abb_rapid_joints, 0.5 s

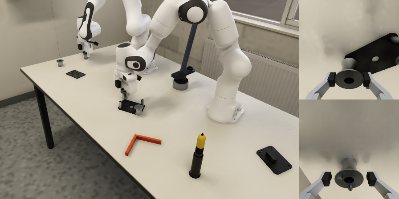R joints -63 21 -2 144 2 14 -61, 250 -772 40, 0 0 -100, 9 100 0, 68. L joints 38 28 14 125 -12 28 54, 394 -81 67, -1 0 -100, 12 99 -1, 50. Camera 1164 944 818, -58 -62 -53, -74 67 4
T_ROB_R: MoveAbsJ [-62.7,21.4,-2.0,144.3,2.0,14.0,-61.3], vmax, fine, tool0;
T_ROB_R: g_MoveTo 68.5;
T_ROB_L: MoveAbsJ [37.7,28.0,14.0,125.4,-12.0,28.2,53.9], vmax, fine, tool0;
T_ROB_L: g_MoveTo 49.6;

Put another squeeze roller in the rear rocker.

T_ROB_R: MoveAbsJ [-61.8,21.4,-2.9,144.3,1.3,14.1,-60.5], vmax, fine, tool0;
T_ROB_R: g_MoveTo 11.3;
T_ROB_L: MoveAbsJ [37.9,28.6,13.7,125.3,-12.3,27.6,54.1], vmax, fine, tool0;
T_ROB_L: g_MoveTo 39.5;
